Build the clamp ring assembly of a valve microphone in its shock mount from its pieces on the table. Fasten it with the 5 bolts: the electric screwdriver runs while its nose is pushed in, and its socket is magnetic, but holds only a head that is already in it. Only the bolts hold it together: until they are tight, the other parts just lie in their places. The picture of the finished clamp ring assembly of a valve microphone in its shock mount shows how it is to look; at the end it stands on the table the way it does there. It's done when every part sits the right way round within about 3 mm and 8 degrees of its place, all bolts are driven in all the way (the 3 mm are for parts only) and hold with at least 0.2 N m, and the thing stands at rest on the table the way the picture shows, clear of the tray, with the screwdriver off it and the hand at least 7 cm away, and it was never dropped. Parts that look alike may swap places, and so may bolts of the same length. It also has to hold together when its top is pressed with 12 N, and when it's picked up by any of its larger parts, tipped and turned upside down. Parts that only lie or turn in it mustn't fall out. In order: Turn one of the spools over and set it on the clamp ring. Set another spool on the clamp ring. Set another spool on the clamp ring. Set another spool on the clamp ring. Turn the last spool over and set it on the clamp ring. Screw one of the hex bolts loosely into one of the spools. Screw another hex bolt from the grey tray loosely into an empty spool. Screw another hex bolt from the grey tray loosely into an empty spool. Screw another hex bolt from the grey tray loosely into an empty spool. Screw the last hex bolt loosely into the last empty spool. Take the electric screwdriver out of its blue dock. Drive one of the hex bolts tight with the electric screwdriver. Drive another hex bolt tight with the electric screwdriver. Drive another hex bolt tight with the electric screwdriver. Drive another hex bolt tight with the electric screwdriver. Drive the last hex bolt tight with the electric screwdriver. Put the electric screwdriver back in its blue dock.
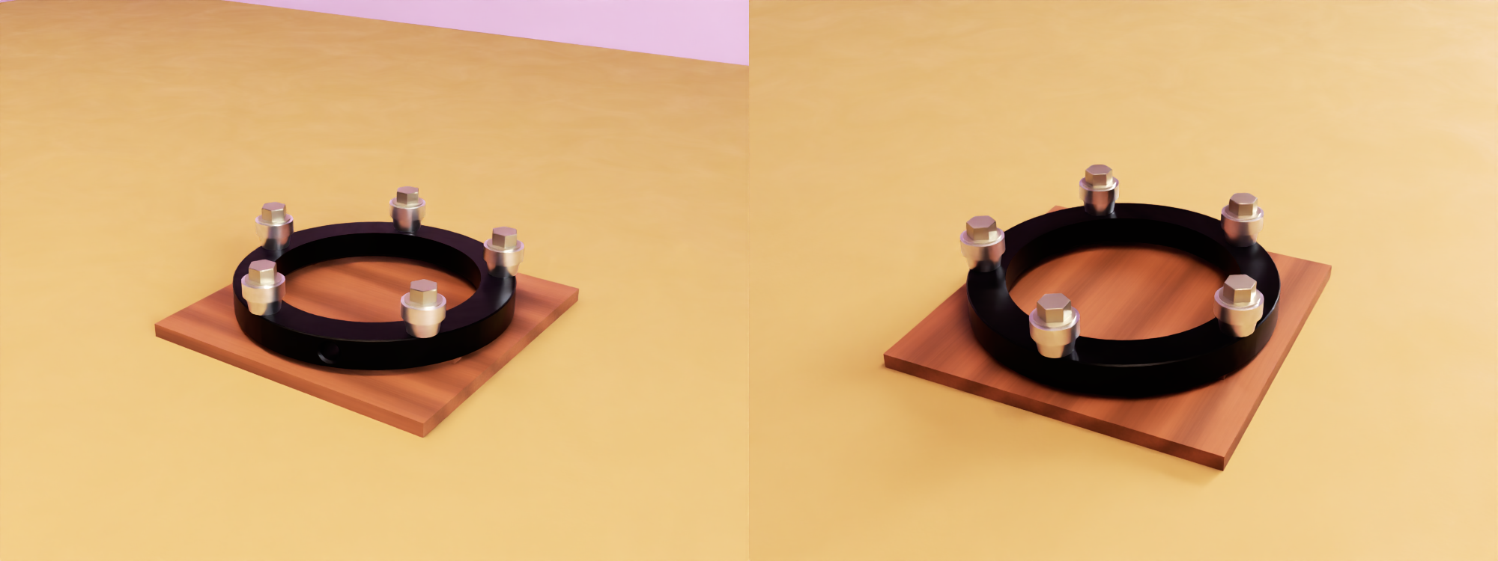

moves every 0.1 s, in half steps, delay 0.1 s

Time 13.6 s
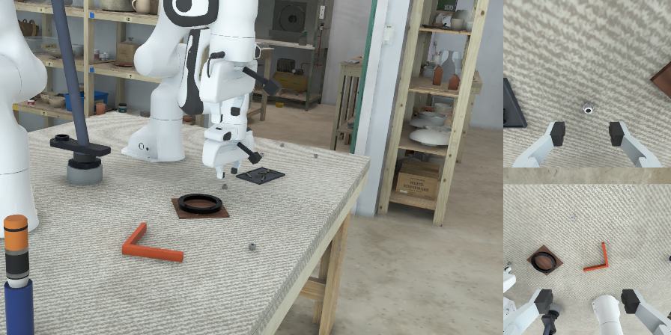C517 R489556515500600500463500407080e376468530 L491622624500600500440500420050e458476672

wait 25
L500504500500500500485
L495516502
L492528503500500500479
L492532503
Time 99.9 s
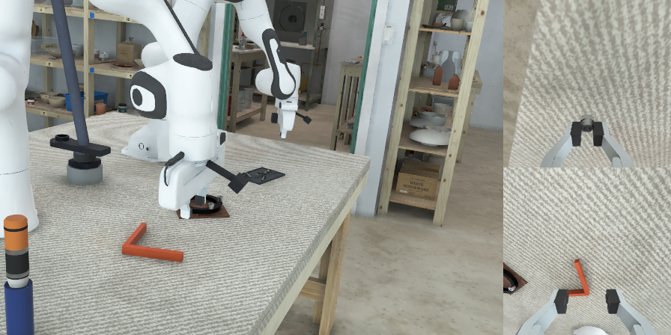C517 R477597490506599514463515408043e394472525 L540620764499600497508497400013e473484727

R514490588535500487500 L471478396475508510500
R514490588535500487500 L471478396473508510500
R513490590535500487500 L471482396471508511500
R514492588535500487500 L471482396471508511500
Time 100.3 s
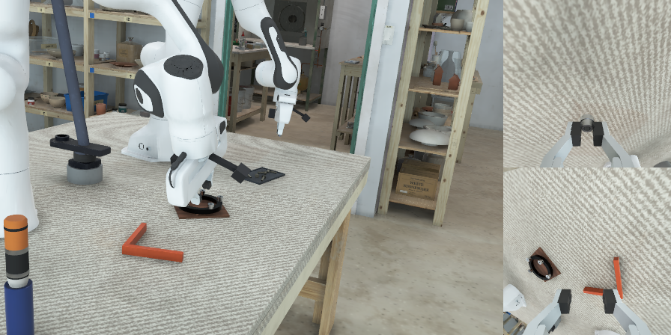C517 R480595508515592537466540415036e392471526 L535614744493598481503481402013e467478720

R516490589535498486500 L471480396472508509500
R515488591535500486497 L471480396472508507500
R513488590535500486507 L471480396472508507500
R513490590535500487500 L471480396472508509500
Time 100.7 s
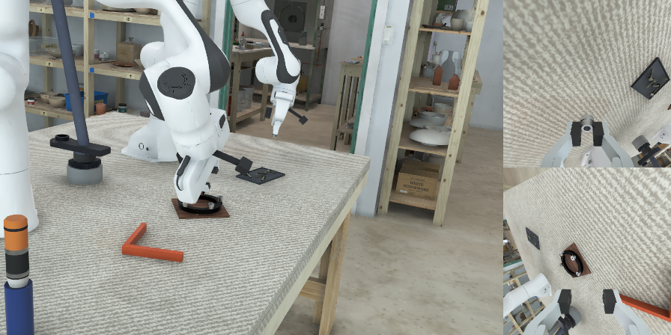C517 R483593527524578558471563428035e392471528 L529610722485591462500462408013e463475714

R512492587535500487500 L472478394472506509500
R512490587535500486500 L472480394471506506500
R510490587535500486500 L472480394471506506500
R512490587535500487497 L471480396471506506500
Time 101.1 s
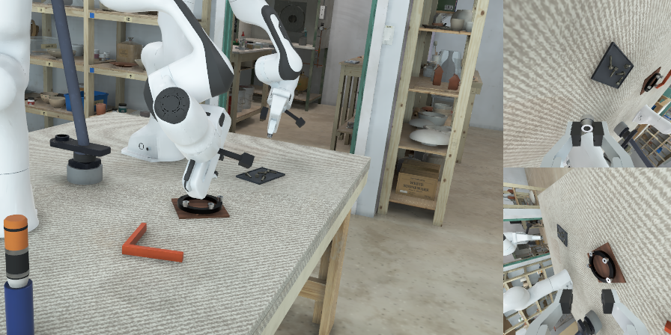C517 R486591546530558575478581446033e395472530 L523606700479582446498444417013e460473708

R512490587535500487500 L473478397471506506500
R512488587535500486500e532516526 L472476399471506506500
R513488586535500486500 L471476398471506504500
R513490586534500485500 L471478398470506503500
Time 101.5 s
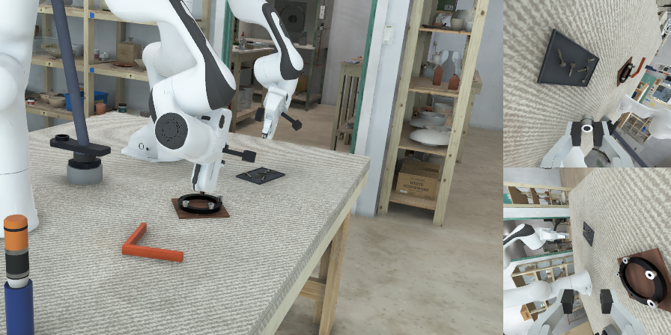C517 R488588565535535587487594468030e401475534 L517602678473568432497429430013e459472704

R514490584533500487500 L471480396470504503500
R512490583532500488503 L472480394471504506500
R514490575527500490500 L472478394471504504500e514506498
R513494566519500491500 L472478394470504503500
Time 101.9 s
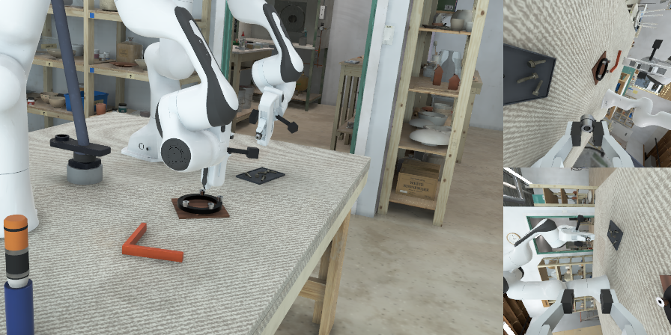C517 R491586582537510592496600491030e408479540 L511597656468552421497416446013e459472700

R512498550511500496495 L473476397470502503500
R510500536 L473478397470502503500
R505500518 L472478399470502503500
R502502505 L472480399470500503500
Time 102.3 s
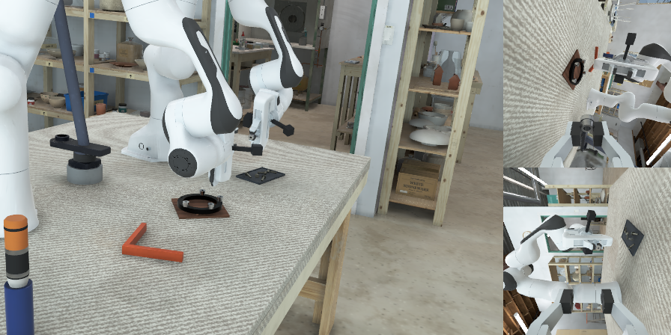C517 R494585593537500593500600500028e412482543 L505592634465534413497406465013e464473700

L473480397470500503500
L474480400472500502500
L477480412477500502500
L479484426479500503500e542526504
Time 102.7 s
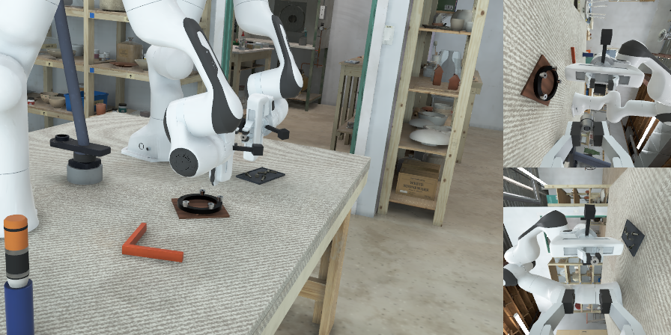C517 R494585594537500593499600500028e412483544 L500588613463514408499401486013e473478700

L484488440481498502500
L486490449486498502500
L492494470493500501500
L498498490497500501500
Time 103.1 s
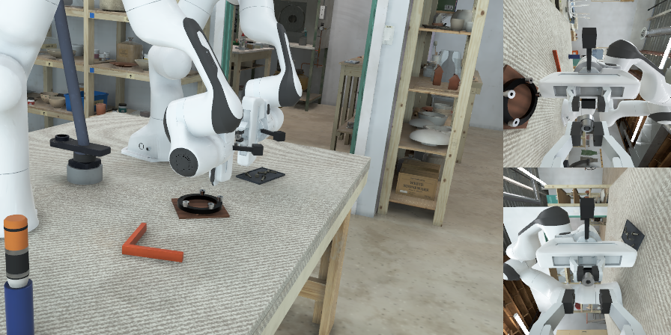C517 R494585594537500593499600500028e412482544 L496585599463501407500400499013e481483700

hold
hold
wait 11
R504500506
R505500513
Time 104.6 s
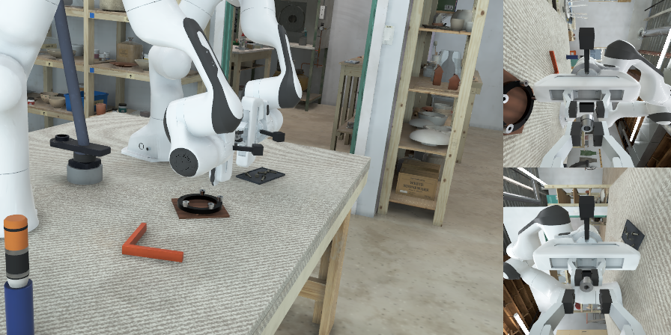C517 R494585594537500593499600500028e412482544 L496585598463500407501400500013e482483700

R504500515
R504500511
R503500508
hold
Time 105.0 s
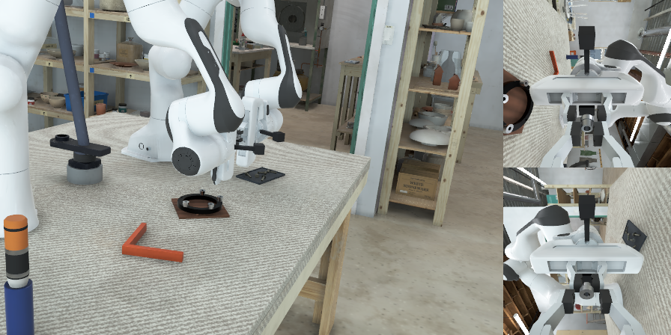C517 R495585597537500593500600500028e413483545 L496585598463500407501400500013e482483700

hold
R500500500500500500485
hold
hold
hold
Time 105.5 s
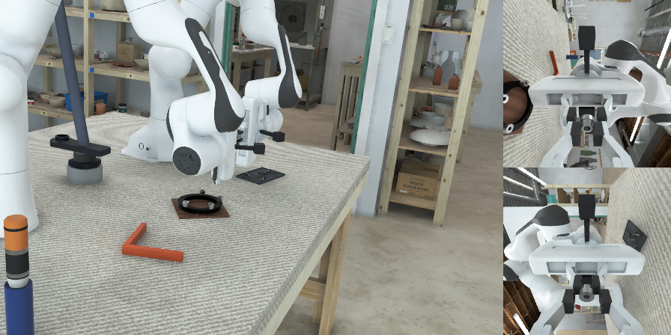C517 R495585597537500593500600500021e413483545 L496585598463500407501400500013e482483700

R500500500
hold
R500500500500500500496
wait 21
L500500500500500500514
L500500500500500500513
hold
hold
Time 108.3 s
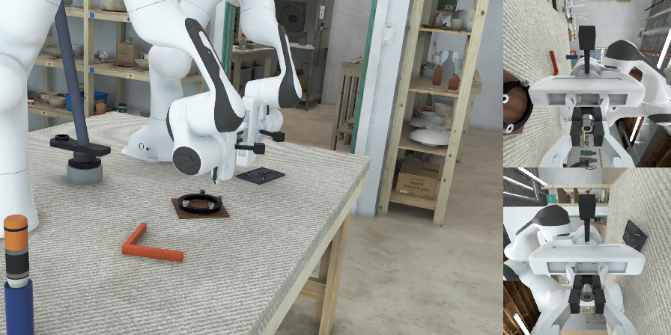C517 R495585597537500593500600500016e413483545 L496585598463500407501400500021e482483700

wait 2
R499500497 L501500503
R493500481 L508500517
R484502468496500500500 L515502534
R473512463479500501500 L524506553506500496500
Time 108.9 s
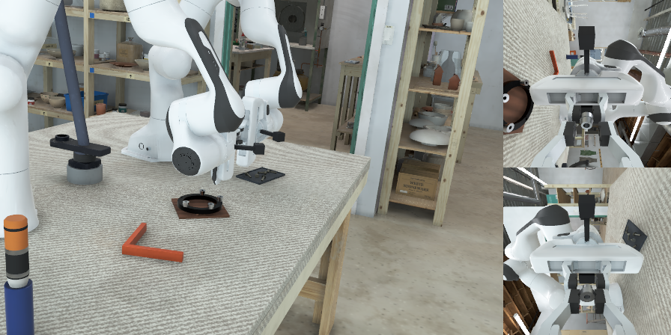C517 R495585596537500593500600500016e413483544 L496585599463500407501400500026e481483700

R465524470463498505500 L528508564514500493500
R462530482451496506500 L529514565530500488500
R464532492446496506500 L527524561541500484500
R466530497446496506500 L524526558546502482500
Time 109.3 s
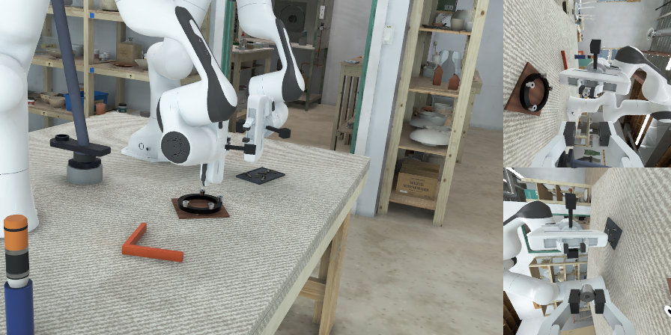C517 R488589589536522591497597477016e405478542 L502587612464512407496401489026e474478701

R464532496446494508500 L525528556547502480500
R464532496446492508500 L526526554547502480500
R466532497447492508500 L525528556547500480503
R466532497447490508500 L525528556549500481500
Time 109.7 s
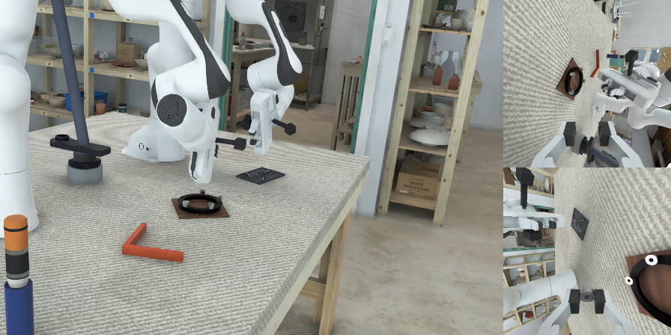C517 R481596588530556577495581442016e397474543 L507592624467545417484411458026e460472694

R465530495447488508500 L526526554549500481496
R463530494447488510500 L526526554548502478500
R463532494448488511500 L526524554548502478500
R465532495451488510500e493504530 L526524554547500480500
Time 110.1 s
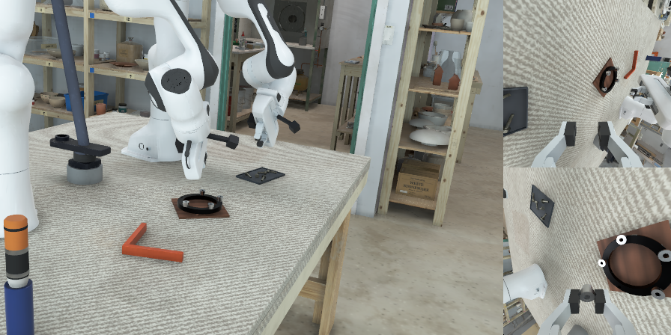C517 R473602586520583552496554416016e394474546 L512598636475574438473433431025e452470689

R468532494453488511500 L524522553546500482500
R467536495455486512500e491508538 L524524553546500482500
R465540495454486514500 L526522554547502480503
R471546495462488511500 L525522551542502482500
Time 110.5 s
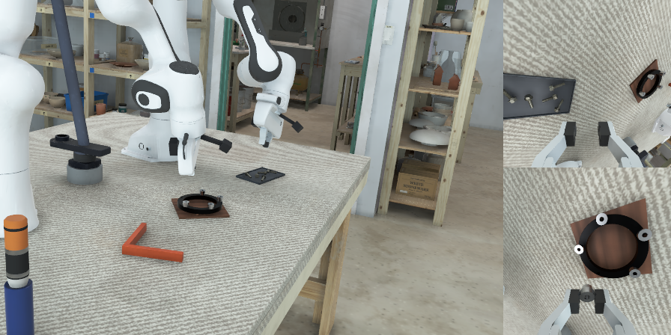C517 R466609585508597522501522402016e393475553 L517603647486593466466463413025e450470688

R480552495472492509500 L522520543537500482500
R488550497484494506500 L516516536531500486496
R494542499 L511512527523502489500
R498528499 L508508517514500493500
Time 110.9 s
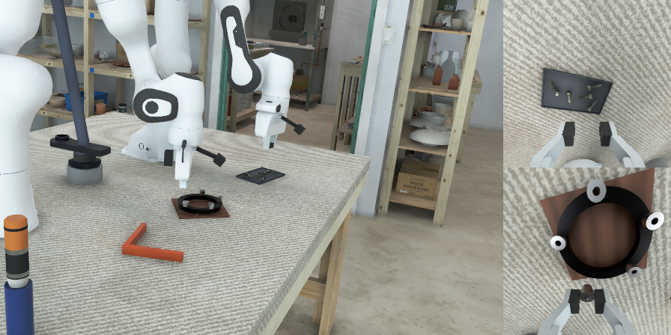C517 R462618584500600501506501400016e395479563 L521607656496600491463490408028e453470690

hold
hold
hold
hold
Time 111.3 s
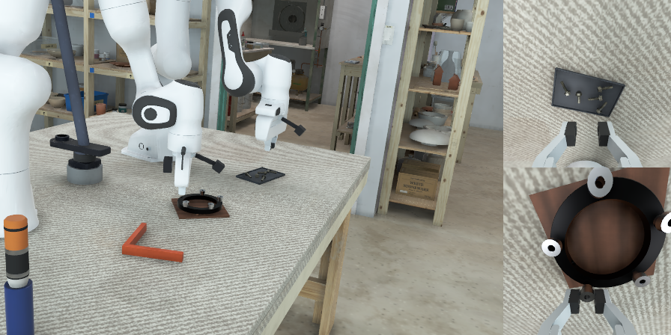C517 R461623584500600500507500400016e397481565 L522608659500600500463500407024e455470691

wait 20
R500504500
R499510502e501506512
R499512502
R499510502
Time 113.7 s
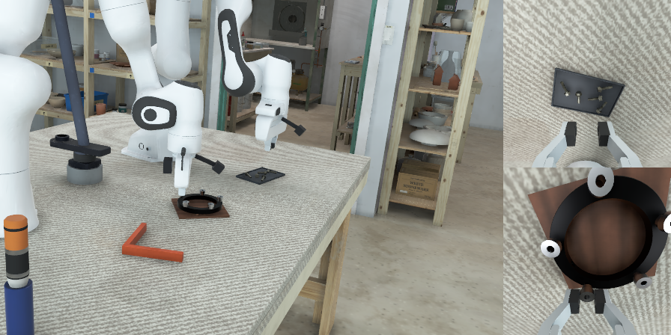C517 R461624584500600500507500400016e397482566 L522608659500600500463500407024e455470691

R500506500
hold
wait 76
L499500502500502500500
L494506508
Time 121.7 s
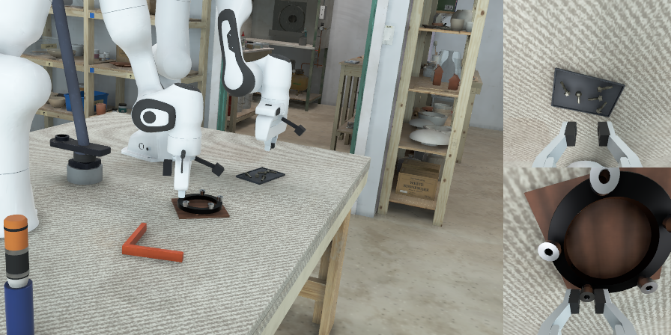C517 R461625584500600500507500400016e398483568 L522608659500600500463500407024e455470691

L488516516500504500503
R500502500 L480530528500506500500
L478540534500506500500
L484548524500504500495
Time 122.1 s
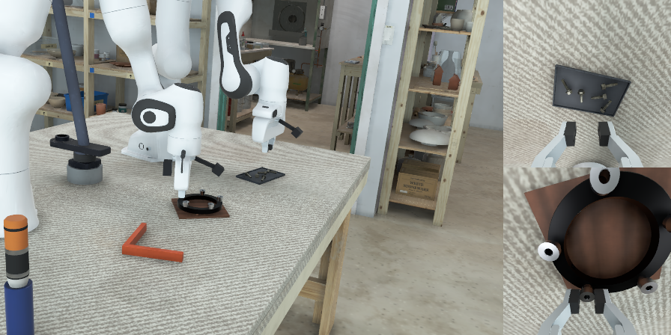C517 R461625584500600500507500400016e398483568 L520611662500600500460500408027e457471693

L490550511e567526536
L496542505
L497528501
L500514500
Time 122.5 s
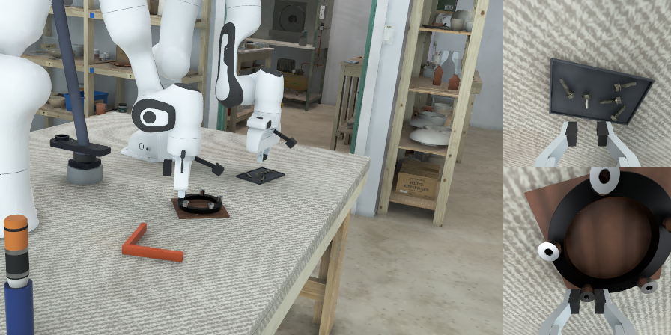C517 R461625584500600500507500400016e398483567 L518621666500600500458500409022e468475699

L500504500
hold
hold
hold
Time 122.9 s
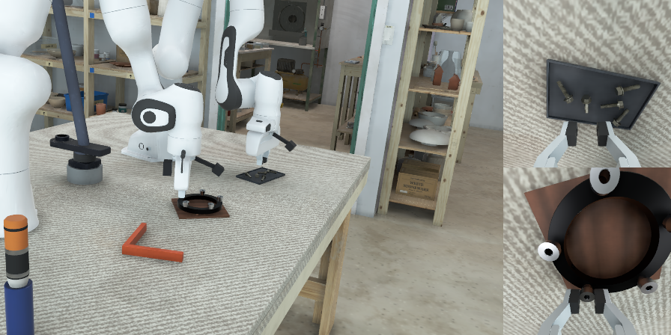C517 R461625584500600500507500400016e398483568 L518622666500600500458500409022e471476699

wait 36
L500502500500502500494
L500512500500500500500
L499522502500498500492
L499526502
L500524500
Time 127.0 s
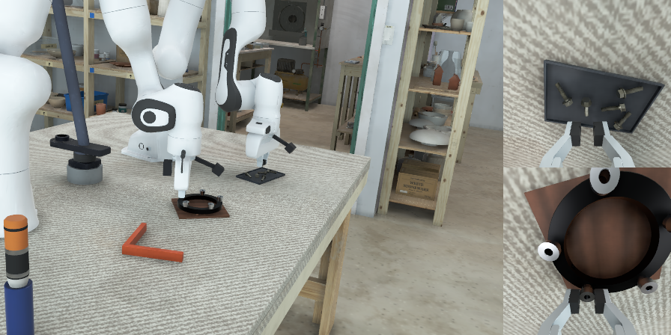C517 R461625584500600500507500400016e398483568 L517625666500600500458500409014e473478699

L500520500
L499516502
L500512500
L498512499
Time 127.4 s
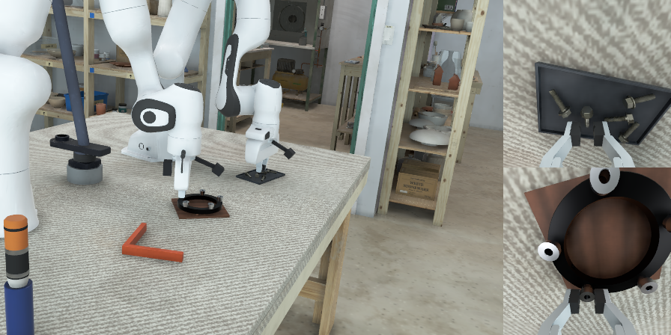C517 R461625584500600500507500400016e398483568 L517629666500600500458500409014e478481698

L500508500
hold
L500502500
L500502500500500500492
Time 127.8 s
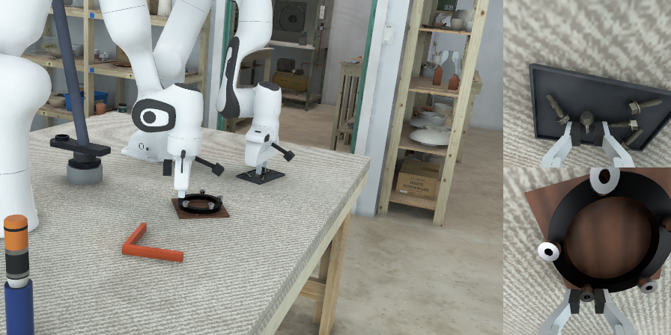C517 R461625584500600500507500400016e398483568 L517631666500600500458500409014e480482697

hold
hold
hold
hold
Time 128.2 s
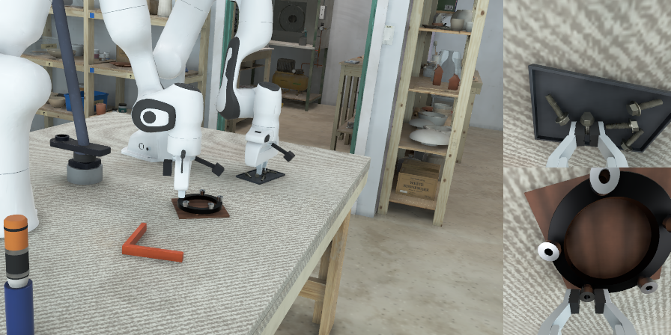C517 R461625584500600500507500400016e398483568 L517631666500600500458500409005e480482697

hold
L500500500500500500497
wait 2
L500500500500500500506
hold
